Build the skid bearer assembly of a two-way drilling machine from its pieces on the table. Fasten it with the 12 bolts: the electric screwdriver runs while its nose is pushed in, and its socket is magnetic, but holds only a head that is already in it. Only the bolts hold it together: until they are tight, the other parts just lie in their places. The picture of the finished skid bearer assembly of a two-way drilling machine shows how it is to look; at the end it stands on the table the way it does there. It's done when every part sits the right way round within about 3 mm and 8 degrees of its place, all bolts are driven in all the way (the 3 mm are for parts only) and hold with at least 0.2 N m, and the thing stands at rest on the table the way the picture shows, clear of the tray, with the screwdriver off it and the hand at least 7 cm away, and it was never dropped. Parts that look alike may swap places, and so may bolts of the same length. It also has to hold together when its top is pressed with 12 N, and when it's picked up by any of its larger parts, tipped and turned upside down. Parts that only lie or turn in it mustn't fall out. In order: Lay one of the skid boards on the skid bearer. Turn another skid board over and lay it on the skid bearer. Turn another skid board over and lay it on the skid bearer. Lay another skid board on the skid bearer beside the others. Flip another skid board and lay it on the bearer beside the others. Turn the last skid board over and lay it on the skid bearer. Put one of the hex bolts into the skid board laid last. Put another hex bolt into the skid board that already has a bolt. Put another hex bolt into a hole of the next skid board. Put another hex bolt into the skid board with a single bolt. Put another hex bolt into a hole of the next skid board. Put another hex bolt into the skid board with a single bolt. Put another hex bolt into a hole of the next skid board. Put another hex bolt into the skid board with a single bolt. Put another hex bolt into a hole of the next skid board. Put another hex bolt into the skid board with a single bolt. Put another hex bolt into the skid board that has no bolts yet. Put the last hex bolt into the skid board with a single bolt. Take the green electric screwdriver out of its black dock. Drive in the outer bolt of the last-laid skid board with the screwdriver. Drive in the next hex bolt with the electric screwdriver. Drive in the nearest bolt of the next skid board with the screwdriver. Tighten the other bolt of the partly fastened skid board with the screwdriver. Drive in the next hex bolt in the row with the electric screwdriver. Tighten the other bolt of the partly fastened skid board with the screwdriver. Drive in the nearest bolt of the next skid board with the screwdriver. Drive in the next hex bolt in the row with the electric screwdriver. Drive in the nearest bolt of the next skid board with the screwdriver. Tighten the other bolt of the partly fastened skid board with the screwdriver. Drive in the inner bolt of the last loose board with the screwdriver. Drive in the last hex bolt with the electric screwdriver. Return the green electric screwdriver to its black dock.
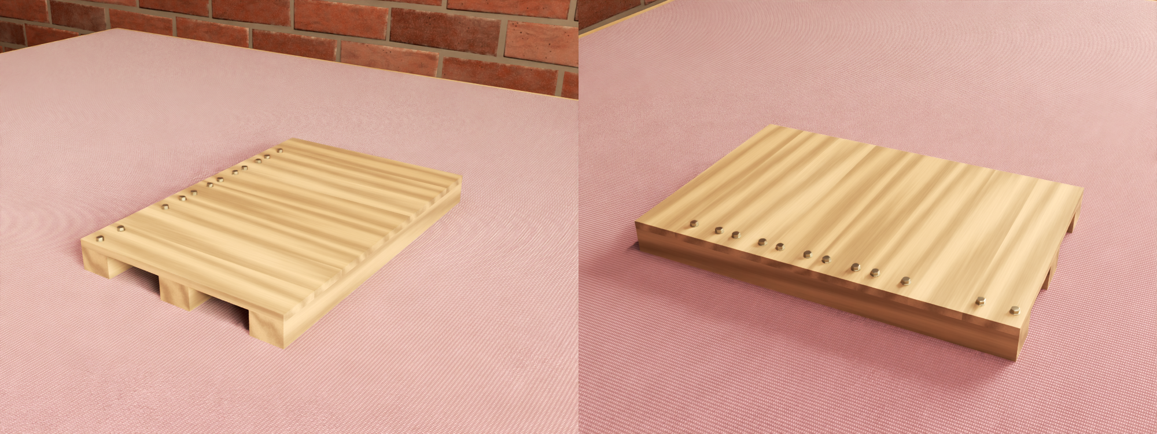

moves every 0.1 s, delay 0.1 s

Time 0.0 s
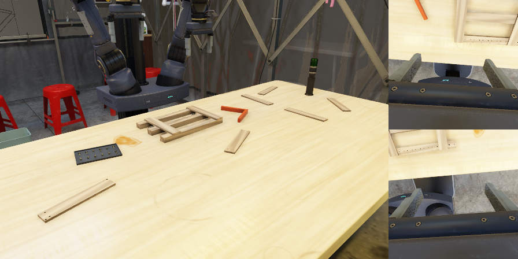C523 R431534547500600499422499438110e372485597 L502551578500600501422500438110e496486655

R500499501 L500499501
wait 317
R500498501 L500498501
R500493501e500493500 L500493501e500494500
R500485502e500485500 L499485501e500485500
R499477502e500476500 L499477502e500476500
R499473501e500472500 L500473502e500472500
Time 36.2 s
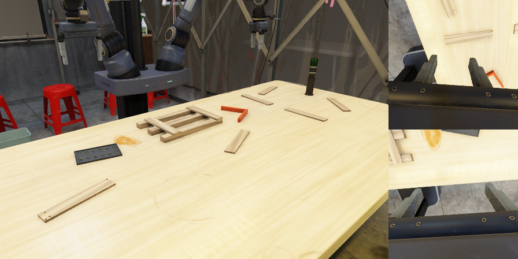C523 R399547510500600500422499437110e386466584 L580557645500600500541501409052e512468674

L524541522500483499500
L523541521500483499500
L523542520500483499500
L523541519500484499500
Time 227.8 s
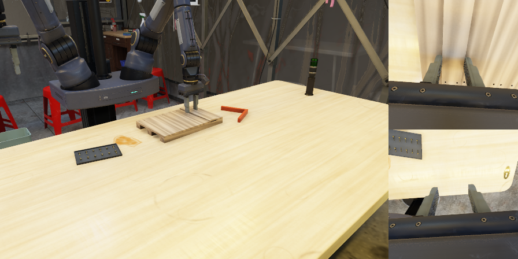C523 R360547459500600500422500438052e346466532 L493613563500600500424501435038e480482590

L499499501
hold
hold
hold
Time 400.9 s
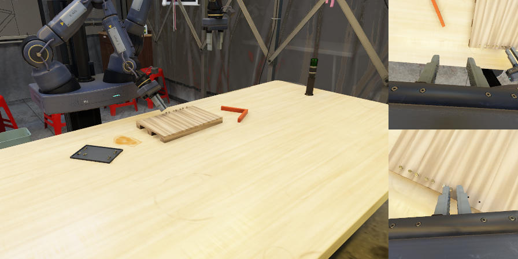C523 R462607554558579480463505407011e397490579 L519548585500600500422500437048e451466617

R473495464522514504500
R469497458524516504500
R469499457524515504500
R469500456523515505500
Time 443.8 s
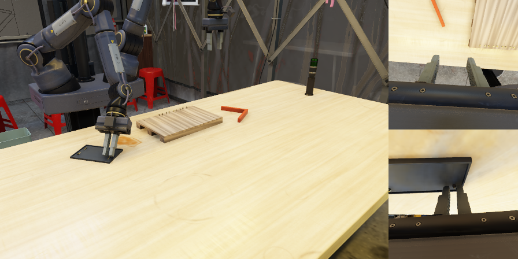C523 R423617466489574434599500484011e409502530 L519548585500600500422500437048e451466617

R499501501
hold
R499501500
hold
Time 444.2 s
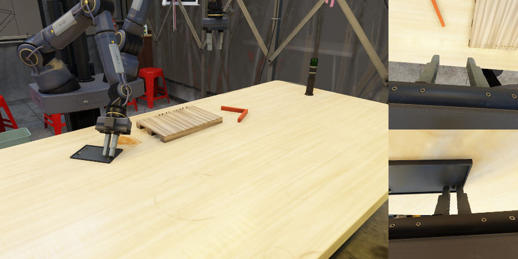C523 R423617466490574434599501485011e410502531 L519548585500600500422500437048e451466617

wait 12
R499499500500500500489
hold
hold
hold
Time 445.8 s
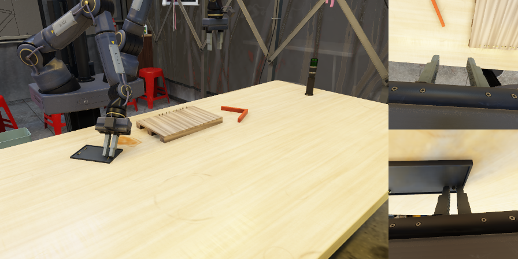C523 R423618466489574434599501485010e410502531 L519548585500600500422500437048e451466617

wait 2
R499499500
R499497500
R500493501
R500489503502500499500
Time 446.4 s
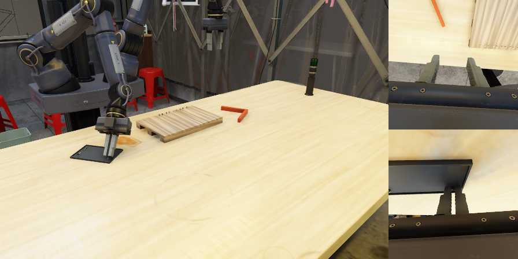C523 R423617466489574434599501485006e410502531 L519548585500600500422500437048e451466617

R502483508505500499500
R504478514510501498500
R507475523515502497500
R509475532521503497500
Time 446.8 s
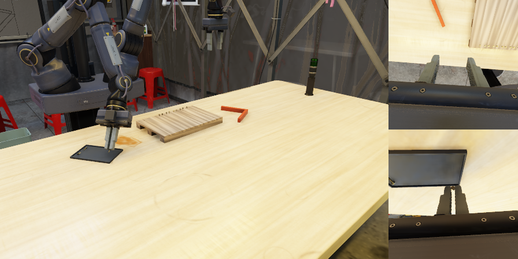C523 R424611469490579440599500485006e403494527 L519548585500600500422500437048e451466617

R512480541524503496500
R516486547526503495500
R518493551526503495500
R520498555527503495500
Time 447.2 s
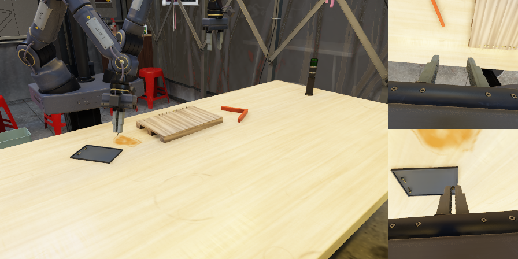C523 R430602485494594467598500481006e387484514 L519548585500600500422500437048e451466617

R520501556526503494500
R519501556526503494500
R519500557526503493500
R520500557526503493500
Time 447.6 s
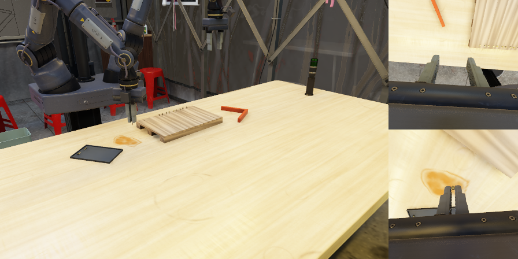C523 R438602507501600504597500477006e382488504 L519548585500600500422500437048e451466617

R520500556526503493500
R519502556526503493500
R517505550524503493500
R515509543522503494500
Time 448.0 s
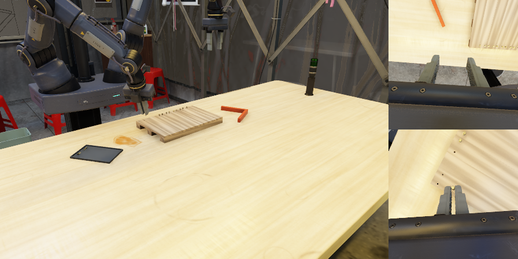C523 R447602530511592538596499473006e382497494 L519548585500600500422500437048e451466617

R511511530517503495500
R507513519511502496500
R503512509506501498500
R500509504
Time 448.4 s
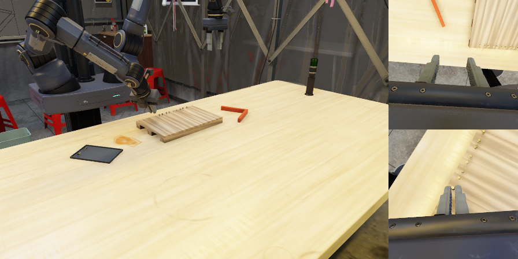C523 R453606544519579559595499470006e384511486 L519548585500600500422500437048e451466617

hold
R499501500500500499500
hold
hold
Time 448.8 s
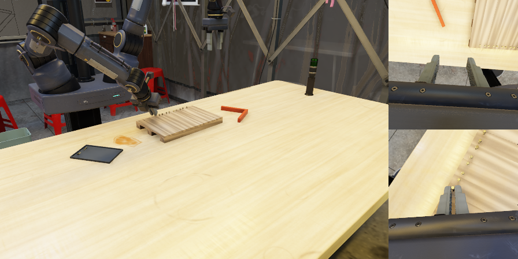C523 R453608545520577561595499469006e384515485 L519548585500600500422500437048e451466617

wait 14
R499500500
R499501500500500501500
R499502500
R499502500500500501500
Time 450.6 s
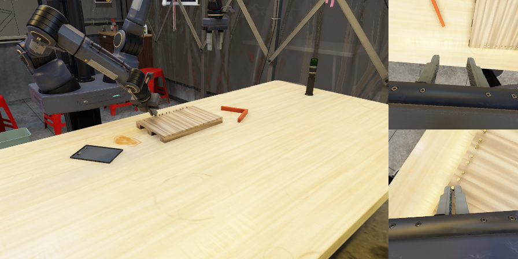C523 R453609544520577561595500469006e385515485 L519548585500600500422500437048e451466617

R499502500
R498502500
R498502501
R498502501
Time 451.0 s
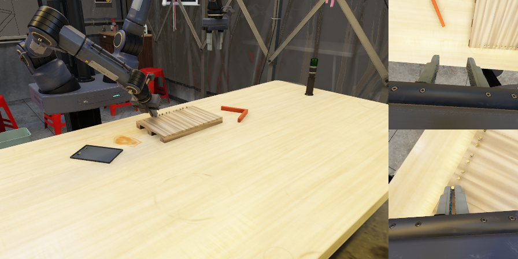C523 R453610544519577561595501469006e385516485 L519548585500600500422500437048e451466617

hold
R499500500
hold
R499500500
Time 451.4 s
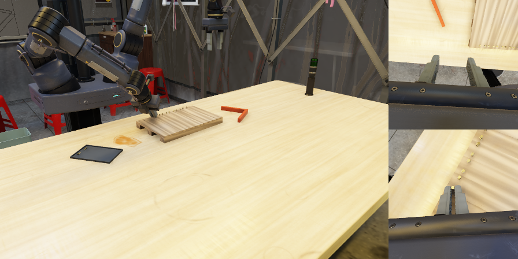C523 R453611545519577561595501469006e385516485 L519548585500600500422500437048e451466617

hold
hold
hold
hold
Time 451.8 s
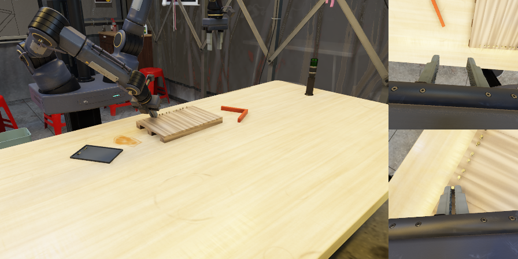C523 R453611545519577561595501469006e385516485 L519548585500600500422500437048e451466617

hold
hold
hold
R499499500
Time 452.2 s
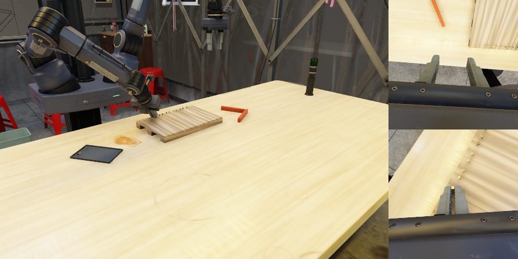C523 R453611545519577561595501469006e385516485 L519548585500600500422500437048e451466617

hold
hold
hold
R499500500500500500514
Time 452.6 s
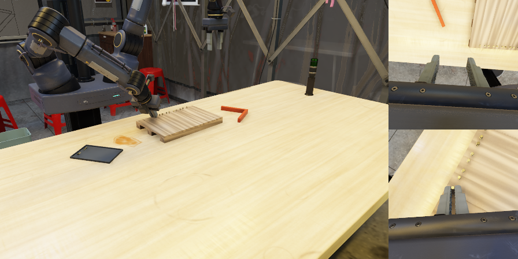C523 R453611544519577561595501469006e385516485 L519548585500600500422500437048e451466617

R499500500500500500506
hold
hold
hold
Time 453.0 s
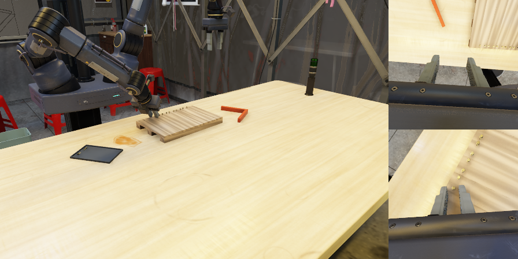C523 R453611544519577561595501469013e385516485 L519548585500600500422500437048e451466617

hold
R499498500
R499497500
R497494499499500501500
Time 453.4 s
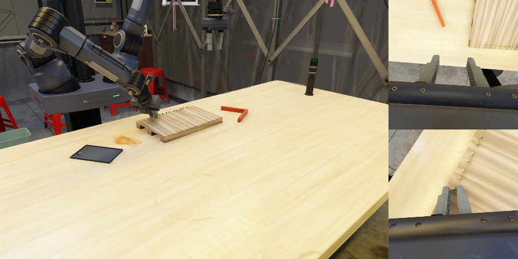C523 R453611544519577561595501469012e385516485 L519548585500600500422500437048e451466617

R494489497497499503500
R487487491494498506500
R478488482489497510500
R469492472483496514503
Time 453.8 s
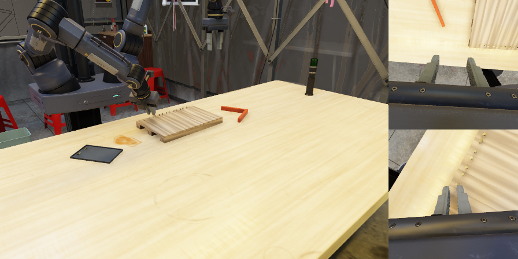C523 R449607542513582556596505471012e385510487 L519548585500600500422500437048e451466617

R462495463478494517500
R457498458474493517500
R455500456472493515500
R455500455470494512503e504470538
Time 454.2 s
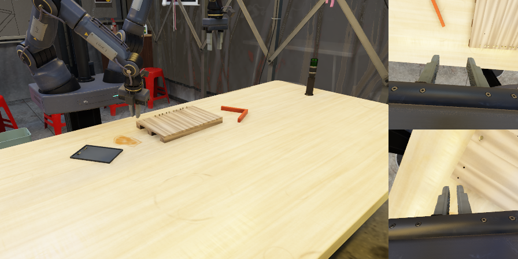C523 R434605526489596527595518475015e385496498 L519548585500600500422500437048e451466617

R455499454468494509495
R456499453467494506500
R458500452467494503500
R461502454468493500505
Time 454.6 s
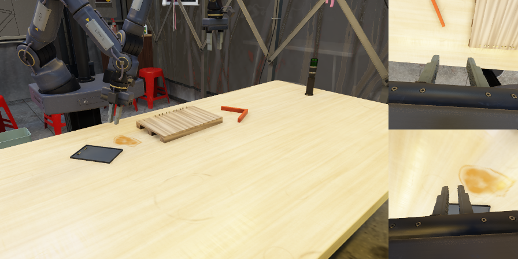C523 R416605508477596482595518474015e386484514 L519548585500600500422500437048e451466617

R464506458468493498500
R471510465472494497500
R479513474478495496500
R485513483485497497500
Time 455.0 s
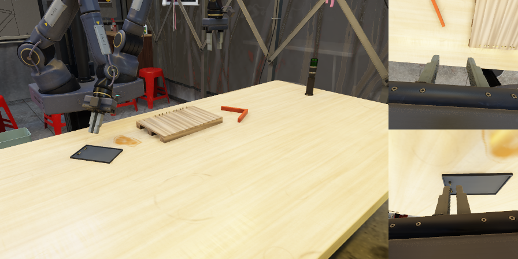C523 R403609491483581443597505477010e397484536 L519548585500600500422500437048e451466617

R491509491492498498500e523526535
R495506496496499499500
hold
hold
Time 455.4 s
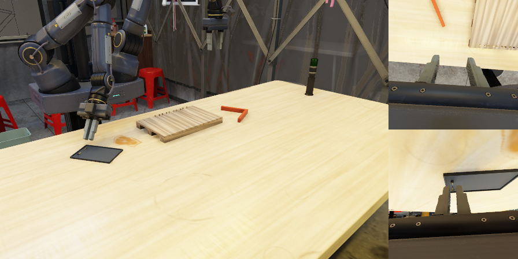C523 R400612488486574435598500479010e407494551 L519548585500600500422500437048e451466617

hold
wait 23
R498501498
R497504494500502500500
R496507491
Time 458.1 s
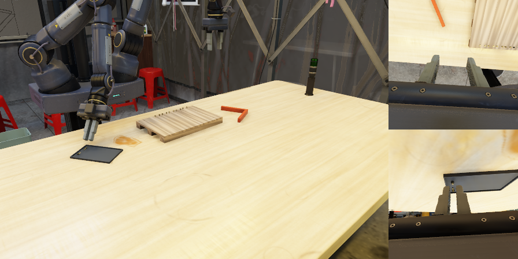C523 R399613487486574435598500479010e408495551 L519548585500600500422500437048e451466617

R496508489500502500500
R496508490500502500500
R497506493
R499503496500501500500
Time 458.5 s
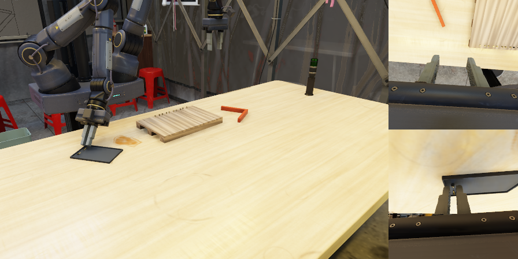C523 R398616483484574435597500476010e410499548 L519548585500600500422500437048e451466617

R500501499500501500500
R501500500500502500500
R501499500
R501499500500501499500
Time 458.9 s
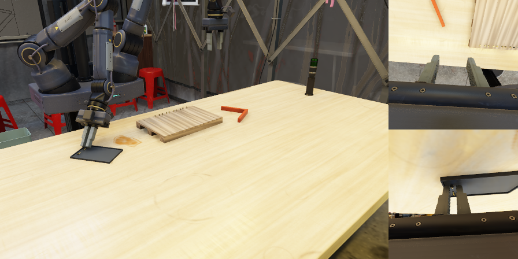C523 R399617483482574436596501474010e410499546 L519548585500600500422500437048e451466617

R500500501500501499500
R500501501500501500500
R499502500
R498502500
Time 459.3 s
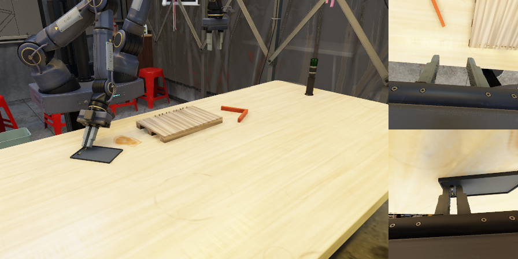C523 R399617483481574436596500473010e410499545 L519548585500600500422500437048e451466617

R497502500
R498501501
hold
hold
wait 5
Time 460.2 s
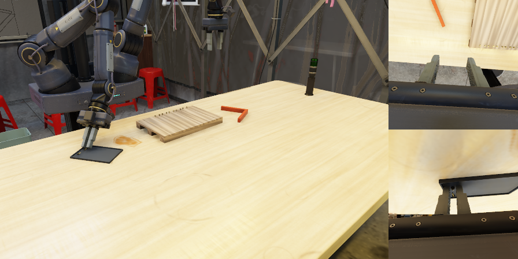C523 R399618483481574436596500473010e411500545 L519548585500600500422500437048e451466617

hold
hold
hold
hold
R498501501500500500490
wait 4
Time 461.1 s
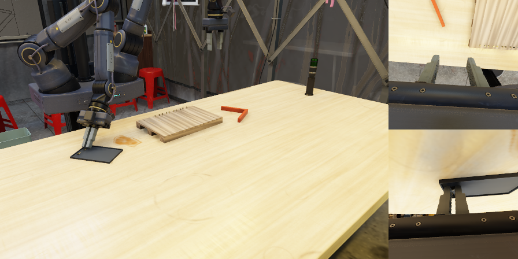C523 R399618483481574435596500472006e411500546 L519548585500600500422500437048e451466617

hold
R499500500
R499499500
R500496501501500500500
R501490503503500499500
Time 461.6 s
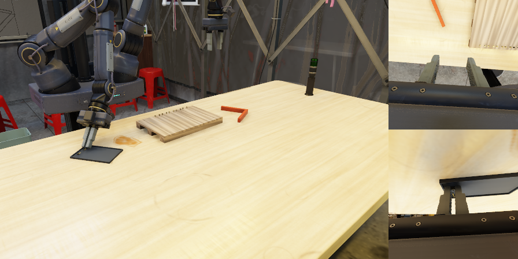C523 R399617483481574436596501473006e411500546 L519548585500600500422500437048e451466617

R504484507506501498500
R508478513512503496500
R514475521519504494500
R521476531525505492500
